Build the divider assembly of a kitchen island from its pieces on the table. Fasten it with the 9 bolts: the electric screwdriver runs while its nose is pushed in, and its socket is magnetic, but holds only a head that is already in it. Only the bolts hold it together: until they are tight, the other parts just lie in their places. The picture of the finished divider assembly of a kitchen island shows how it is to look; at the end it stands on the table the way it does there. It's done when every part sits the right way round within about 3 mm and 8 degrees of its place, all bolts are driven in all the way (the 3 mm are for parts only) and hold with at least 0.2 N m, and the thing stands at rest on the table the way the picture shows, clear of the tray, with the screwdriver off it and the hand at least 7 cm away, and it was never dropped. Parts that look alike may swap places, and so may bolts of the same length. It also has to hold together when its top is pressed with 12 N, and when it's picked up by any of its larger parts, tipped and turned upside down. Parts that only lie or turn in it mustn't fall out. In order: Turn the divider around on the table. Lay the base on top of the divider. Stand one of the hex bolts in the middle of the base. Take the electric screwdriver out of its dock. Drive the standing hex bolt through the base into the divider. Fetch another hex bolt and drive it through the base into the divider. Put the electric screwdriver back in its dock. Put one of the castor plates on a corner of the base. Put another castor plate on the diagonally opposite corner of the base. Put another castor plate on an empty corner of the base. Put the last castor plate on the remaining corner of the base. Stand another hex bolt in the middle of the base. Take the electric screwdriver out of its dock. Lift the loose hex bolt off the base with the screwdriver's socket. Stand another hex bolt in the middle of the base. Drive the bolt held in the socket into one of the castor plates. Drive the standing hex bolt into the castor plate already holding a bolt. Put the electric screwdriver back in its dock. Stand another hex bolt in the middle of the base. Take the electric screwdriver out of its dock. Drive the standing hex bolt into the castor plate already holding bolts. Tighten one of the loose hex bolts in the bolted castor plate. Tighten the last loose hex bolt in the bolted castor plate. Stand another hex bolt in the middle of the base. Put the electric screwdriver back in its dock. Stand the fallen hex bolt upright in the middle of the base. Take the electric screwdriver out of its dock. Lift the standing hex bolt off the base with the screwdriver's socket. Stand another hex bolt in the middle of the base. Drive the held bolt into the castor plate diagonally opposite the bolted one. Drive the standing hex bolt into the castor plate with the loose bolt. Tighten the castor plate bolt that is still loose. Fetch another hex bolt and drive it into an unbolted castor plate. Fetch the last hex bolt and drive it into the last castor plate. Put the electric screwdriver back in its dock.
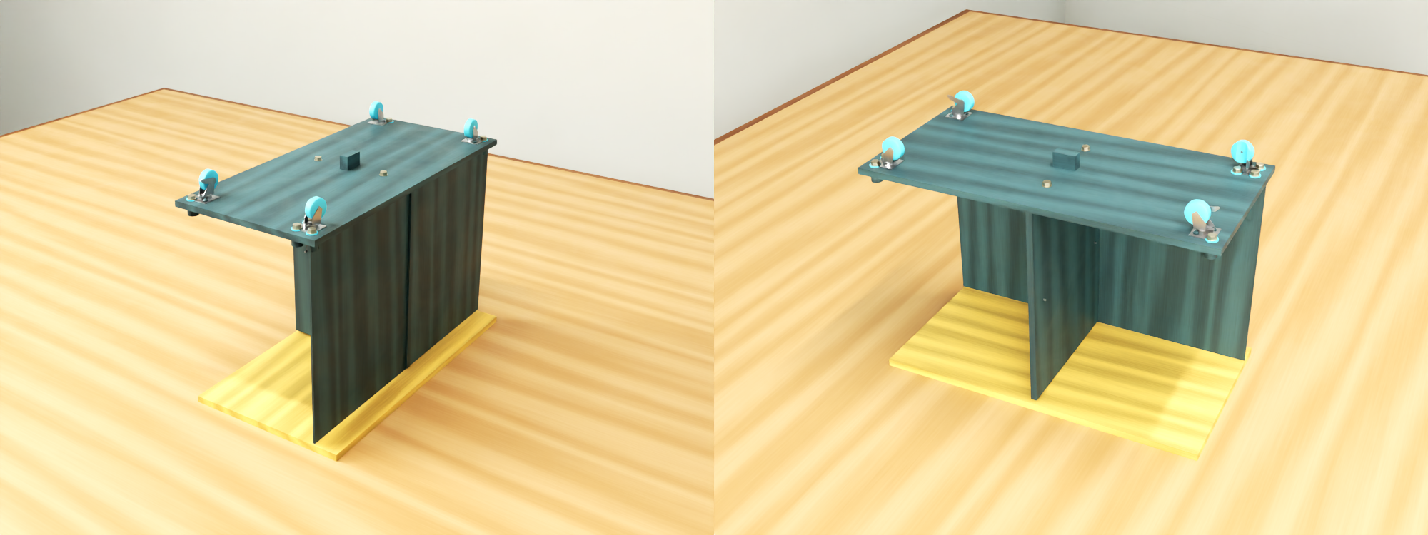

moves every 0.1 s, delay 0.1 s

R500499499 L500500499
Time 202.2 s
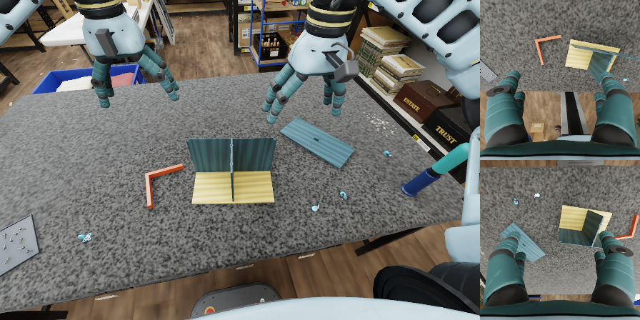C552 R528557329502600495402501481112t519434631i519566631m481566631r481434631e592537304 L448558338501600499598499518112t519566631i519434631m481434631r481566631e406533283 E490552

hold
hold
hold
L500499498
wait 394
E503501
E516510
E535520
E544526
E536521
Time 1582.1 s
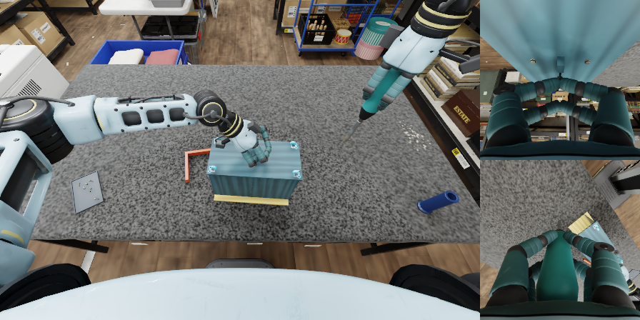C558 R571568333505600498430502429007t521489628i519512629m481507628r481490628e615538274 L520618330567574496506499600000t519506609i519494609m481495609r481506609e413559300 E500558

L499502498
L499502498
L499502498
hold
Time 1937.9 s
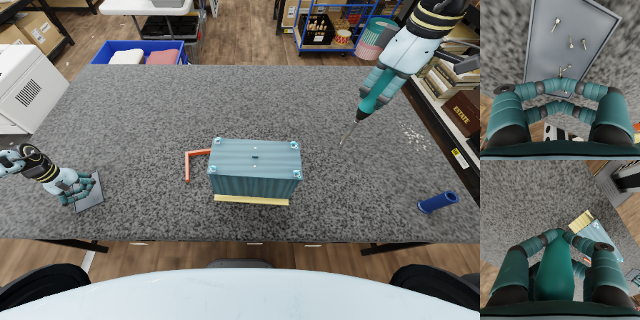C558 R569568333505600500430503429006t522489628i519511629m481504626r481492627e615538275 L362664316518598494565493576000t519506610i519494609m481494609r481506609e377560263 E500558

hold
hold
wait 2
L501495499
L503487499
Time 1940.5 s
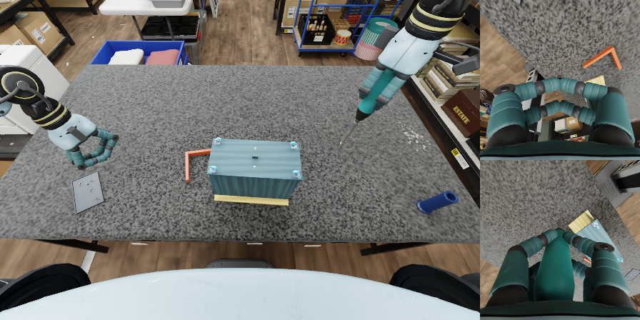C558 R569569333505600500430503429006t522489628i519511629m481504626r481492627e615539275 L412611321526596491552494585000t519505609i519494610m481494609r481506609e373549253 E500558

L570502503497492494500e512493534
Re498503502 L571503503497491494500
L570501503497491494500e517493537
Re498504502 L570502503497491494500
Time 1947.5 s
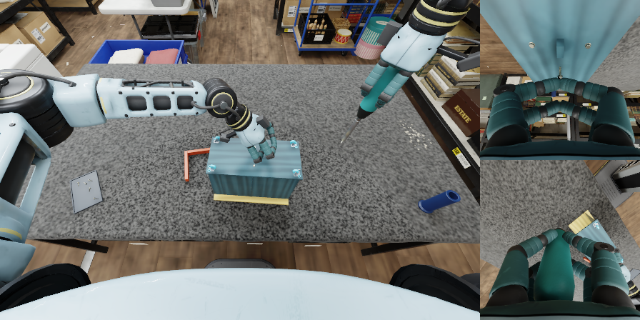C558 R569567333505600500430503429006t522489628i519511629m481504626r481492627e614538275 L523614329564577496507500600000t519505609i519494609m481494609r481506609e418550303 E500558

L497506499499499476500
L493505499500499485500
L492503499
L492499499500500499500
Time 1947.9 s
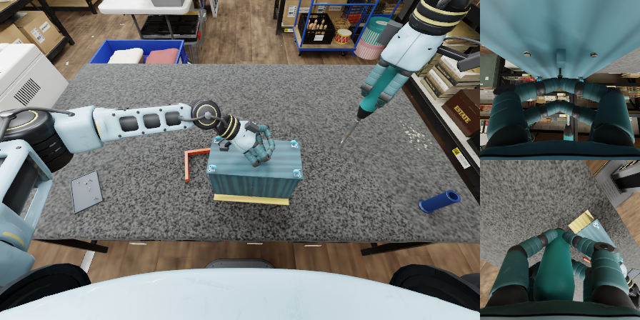C558 R569567333505600500430503429006t522489628i519511629m481504626r481492627e615538275 L523615329580559495506499600000t519505609i519494609m481494609r481506609e411563298 E500558

L494498499500500506500
L495497499501500513500
L496499499501500516500
L497499499501500515500e515472511
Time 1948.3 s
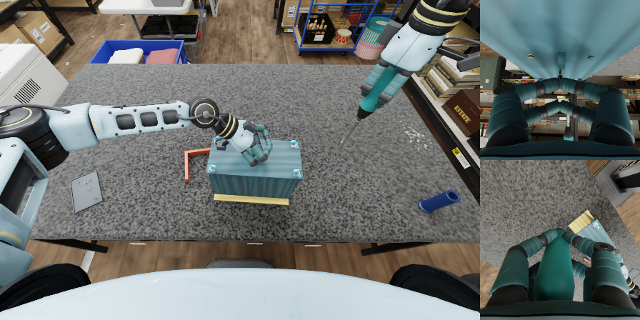C558 R569567333505600500430503429006t522489628i519511629m481504626r481492627e615538275 L521615329576564495507499600000t519505609i519494609m481494609r481506609e410562298 E500558

L497500499501500511500
L496500499
hold
hold
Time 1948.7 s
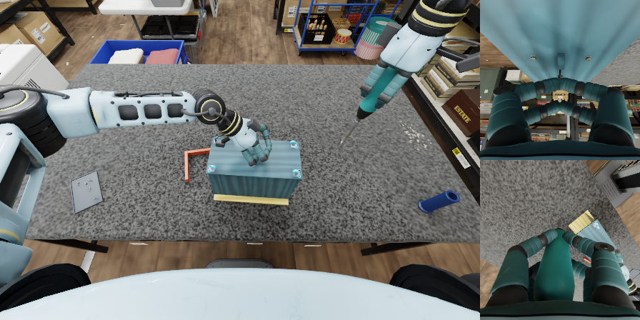C558 R569567333505600500430503429006t522489628i519511629m481504626r481492627e614538275 L520616329568573496507500600000t519505609i519494609m481494609r481506609e413555301 E500558

hold
hold
L500500499
hold
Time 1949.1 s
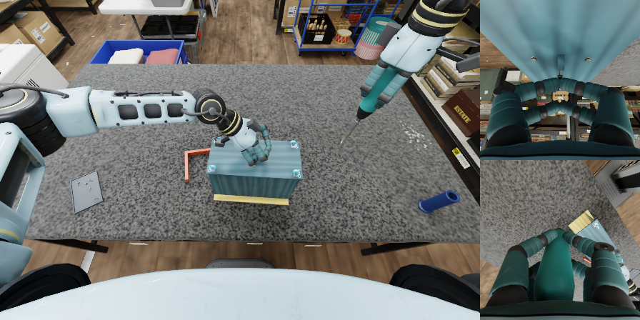C558 R569567333505600500430503429006t522489628i519511629m481504626r481492627e614538275 L520616329568573496507499600000t519505609i519494609m481494609r481506609e413554301 E500558

hold
L499499499
hold
hold
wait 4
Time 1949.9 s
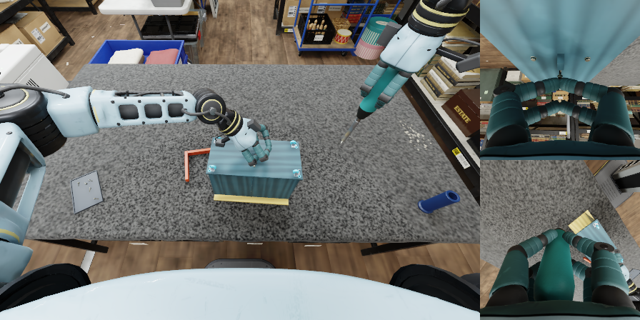C558 R569567333505600500430503429006t522489628i519511629m481504626r481492627e614538275 L520616330568573496507499600000t519505609i519494609m481494609r481506609e413554301 E500558

hold
hold
hold
hold
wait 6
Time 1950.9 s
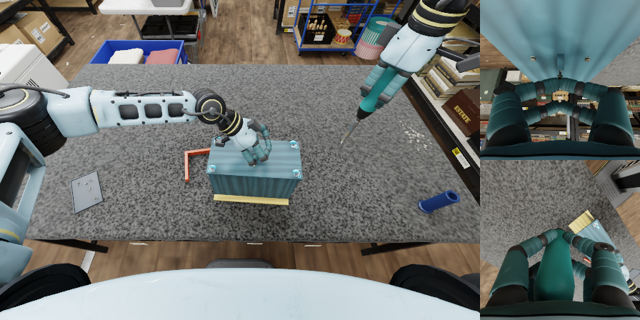C558 R569567333505600500430503429006t522489628i519511629m481504626r481492627e614538275 L520616330568573496507499600000t519505609i519494609m481494609r481506609e413554301 E500558

hold
hold
hold
hold
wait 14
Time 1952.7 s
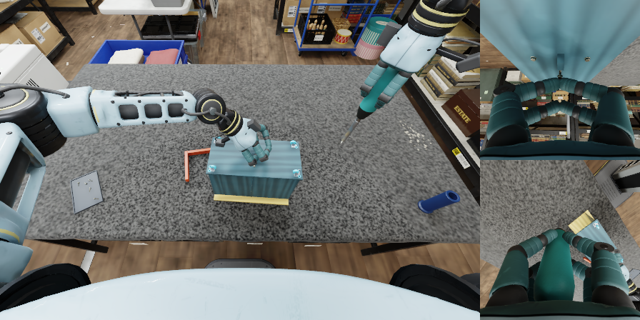C558 R569567333505600500430503429006t522489628i519511629m481504626r481492627e614538275 L520616330568573496507499600000t519505609i519494609m481494609r481506609e413554301 E500558

hold
hold
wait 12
L498500499
L497501499
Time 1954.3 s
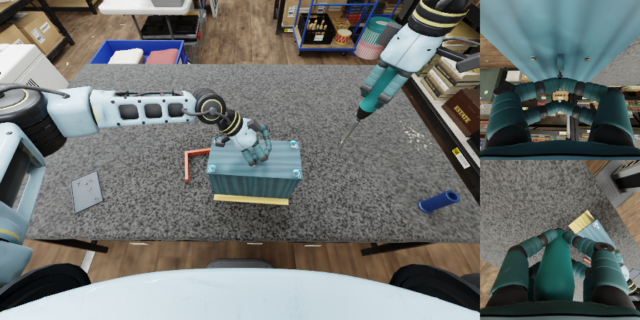C558 R569567333505600500430503429006t522489628i519511629m481504626r481492627e614538275 L520616330568573496507499600000t519505609i519494609m481494609r481506609e413554301 E500558

L497502499
L498502499
L499502499
L499502499
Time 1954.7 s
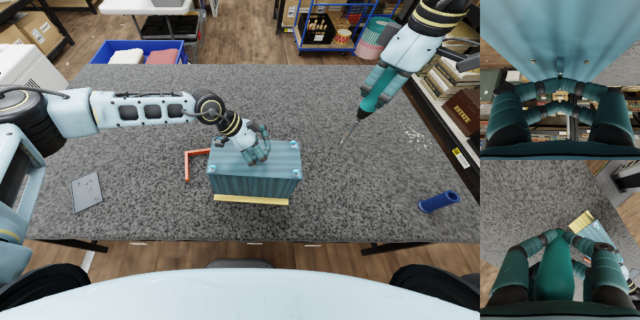C558 R569567333505600500430503429006t522489628i519511629m481504626r481492627e614538275 L519617330568573496507499600000t519505609i519494609m481494609r481506609e413555301 E500558

L499502499
L499503499
hold
L498502498
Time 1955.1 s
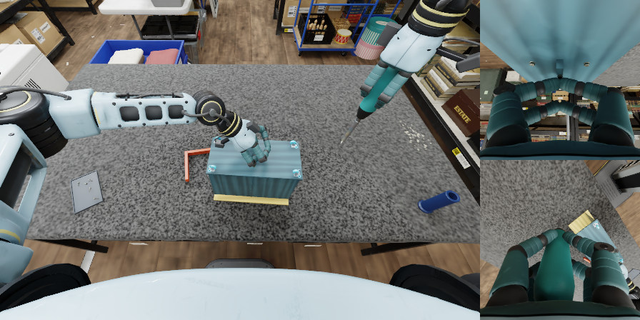C558 R569567333505600500430503429006t522489628i519511629m481504626r481492627e614538275 L519618330568573496507499600000t519505609i519494609m481494609r481506609e413555301 E500558

L498502498
hold
hold
hold
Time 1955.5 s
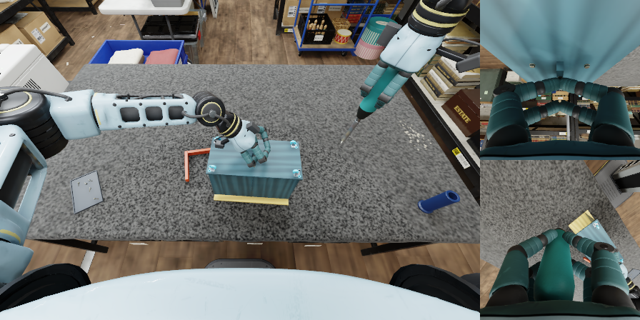C558 R569567333505600500430503429006t522489628i519511629m481504626r481492627e614538275 L519618330568573496507499600000t519506609i519494609m481494609r481506609e413555301 E500558

hold
Li500507495
hold
hold
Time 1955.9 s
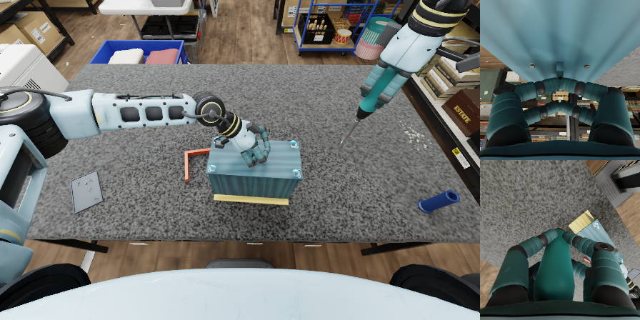C558 R569567333505600500430503429006t522489628i519511629m481504626r481492627e614538275 L519618330568573496507499600000t519506609i519494609m481494609r481506609e413555301 E500558

hold
L499500499
L499499499
hold
hold
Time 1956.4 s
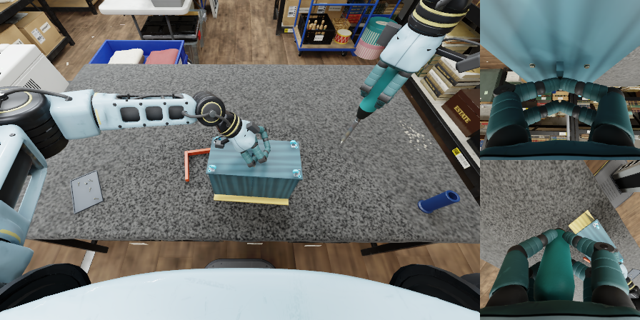C558 R569567333505600500430503429006t522489628i519511629m481504626r481492627e614538275 L519618330568573496507499600000t519506609i519494609m481494609r481506609e413555301 E500558

hold
L499499498
hold
hold
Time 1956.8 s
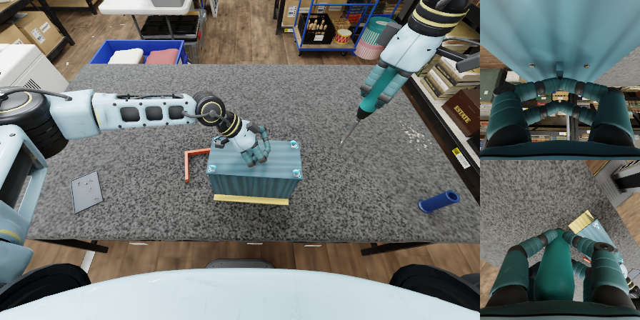C558 R569567333505600500430503429006t522489628i519511629m481504626r481492627e614538275 L519618330568573496507499600000t519506609i519494609m481494609r481506609e413555301 E500558

hold
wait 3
Lt500498498i500504497m500503498r500497498
Lt500499500i500501500m500501500r500499500
Lt500502500i500498500m500498500r500502500
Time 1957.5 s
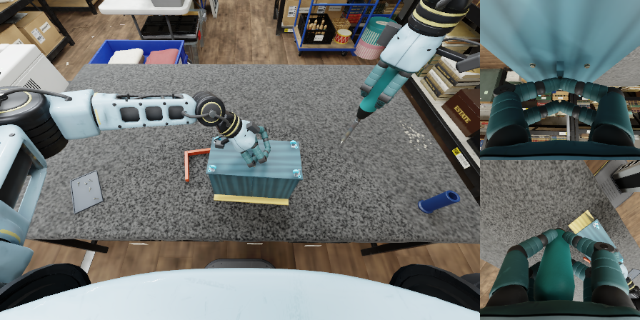C558 R569567333505600500430503429006t522489628i519511629m481504626r481492627e614538275 L519618330568573496507499600000t519506609i519494609m481494609r481506609e413555301 E500558

Lt500504500i500496500m500496500r500504500
hold
hold
hold
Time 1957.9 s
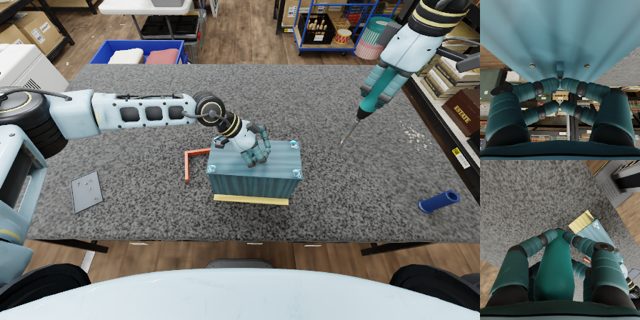C558 R569567333505600500430503429006t522489628i519511629m481504626r481492627e614538275 L519618330568573496507499600002t519509609i519491609m481491609r481509609e413555301 E500558

hold
hold
hold
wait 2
L498498499
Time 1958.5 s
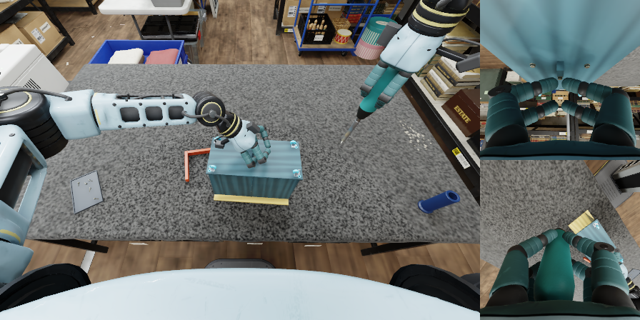C558 R569567333505600500430503429006t522489628i519511629m481504626r481492627e614538275 L519618330568573496507499600004t519510609i519490609m481490609r481510609e413555301 E500558

L497496499
L495491499
L494485499
L496482499500500503500t500501500
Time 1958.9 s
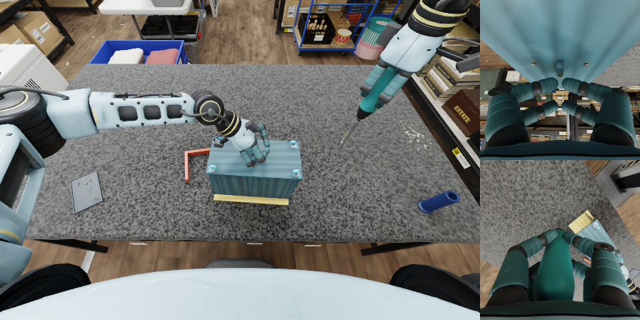C558 R569567333505600500430503429006t522489628i519511629m481504626r481492627e614538275 L519617330568573496506499600004t519510609i519490609m481490609r481510609e413555300 E500558

L500484498501500510500
L504489497501500516500i500499500m500499500r500501500
L507494498502500521500
L508497499502500523500t500501500
